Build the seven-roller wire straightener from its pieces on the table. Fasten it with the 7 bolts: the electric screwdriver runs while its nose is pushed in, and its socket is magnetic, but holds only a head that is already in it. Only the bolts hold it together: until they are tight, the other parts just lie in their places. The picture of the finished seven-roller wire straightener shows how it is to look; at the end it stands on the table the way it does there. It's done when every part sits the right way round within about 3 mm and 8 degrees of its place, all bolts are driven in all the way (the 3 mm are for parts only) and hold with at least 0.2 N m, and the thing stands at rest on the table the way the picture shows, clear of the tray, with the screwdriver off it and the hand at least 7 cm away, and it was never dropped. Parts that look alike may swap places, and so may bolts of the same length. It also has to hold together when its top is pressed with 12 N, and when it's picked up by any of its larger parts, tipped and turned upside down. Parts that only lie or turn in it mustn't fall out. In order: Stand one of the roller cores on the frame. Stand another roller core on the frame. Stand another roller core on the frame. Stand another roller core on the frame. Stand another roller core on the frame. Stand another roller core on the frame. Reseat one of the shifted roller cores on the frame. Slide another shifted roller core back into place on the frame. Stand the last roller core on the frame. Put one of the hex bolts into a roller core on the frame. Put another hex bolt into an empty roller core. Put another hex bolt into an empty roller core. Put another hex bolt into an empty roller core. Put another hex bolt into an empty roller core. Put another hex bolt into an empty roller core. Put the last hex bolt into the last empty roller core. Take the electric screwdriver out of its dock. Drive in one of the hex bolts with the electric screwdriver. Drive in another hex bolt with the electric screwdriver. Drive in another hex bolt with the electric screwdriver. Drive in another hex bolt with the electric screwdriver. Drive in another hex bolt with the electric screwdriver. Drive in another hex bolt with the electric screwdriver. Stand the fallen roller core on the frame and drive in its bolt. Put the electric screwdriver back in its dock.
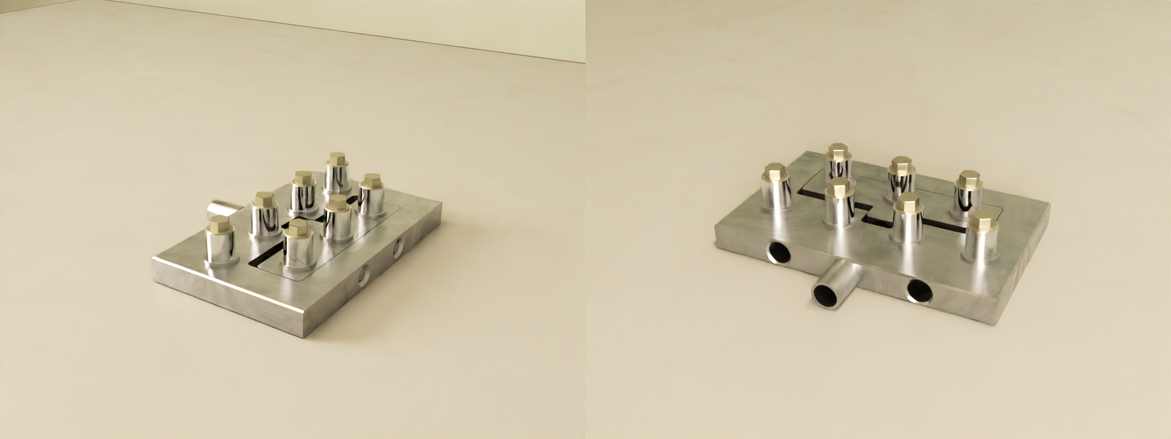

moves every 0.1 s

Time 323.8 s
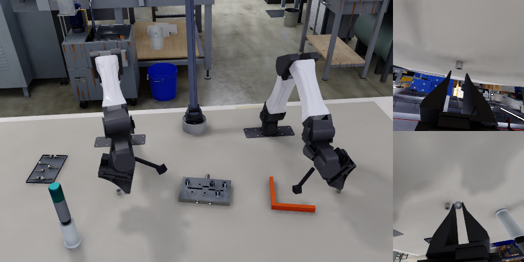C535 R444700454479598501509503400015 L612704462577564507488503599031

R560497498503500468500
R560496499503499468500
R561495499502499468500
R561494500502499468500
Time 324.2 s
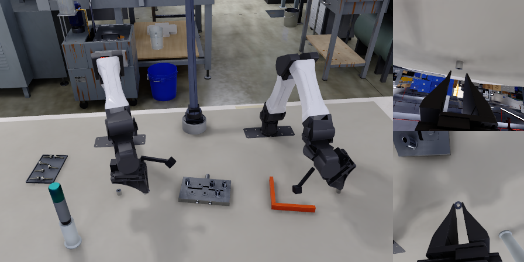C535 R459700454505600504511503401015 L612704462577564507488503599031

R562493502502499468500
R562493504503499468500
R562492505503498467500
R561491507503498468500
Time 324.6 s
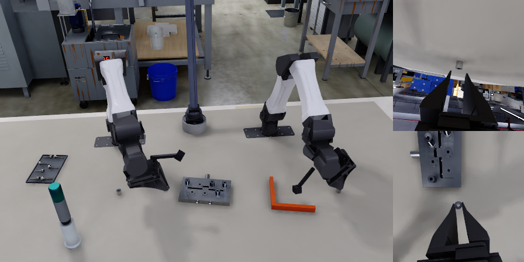C535 R475699457531595507514503401015 L612704462577564507488503599031

R559491508503497468500
R554494507503498471500
R544499505502498476500
R533504502501499481500
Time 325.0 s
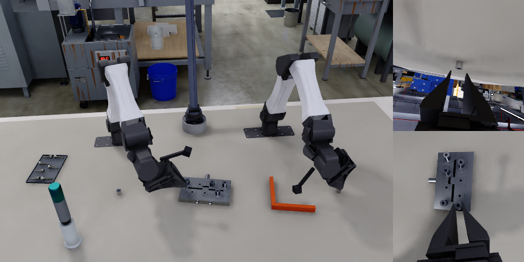C535 R487699460550586512517503402015 L612704462577564507488503599031

R522506499
R514505497
R509503496
R506501496
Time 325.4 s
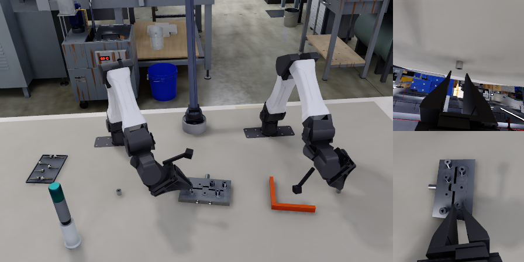C535 R491702460558581512518502402015 L612704462577564507488503599031

hold
hold
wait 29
R502501500
R503503501
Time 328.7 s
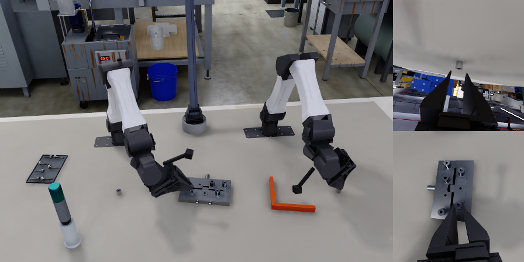C535 R492702460559580511518501402015 L612704462577564507488503599031

R504505501
R505506501
hold
hold
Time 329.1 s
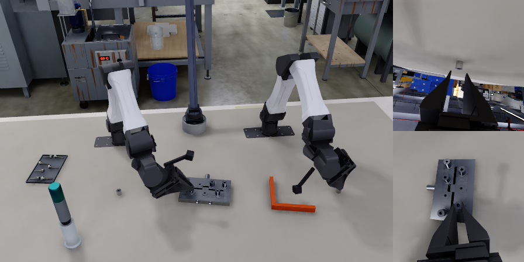C535 R492704460559580512518501402015 L612704462577564507488503599031

hold
hold
hold
R502500500
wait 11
R502501500
R501502500
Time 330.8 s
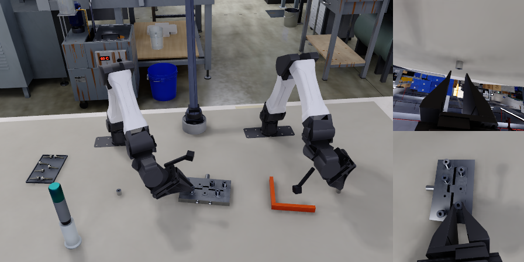C535 R493704460559580511518501402015 L612704462577564507488503599031

R501503499
R500503499
hold
R500502499
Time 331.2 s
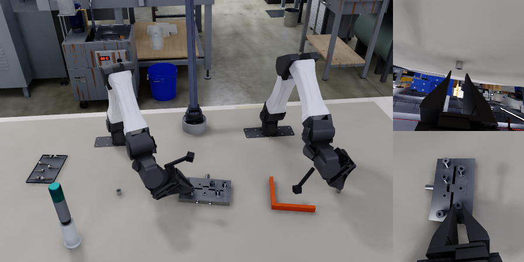C535 R492705460559580511518501402015 L612704462577564507488503599031

R501501500
hold
hold
hold
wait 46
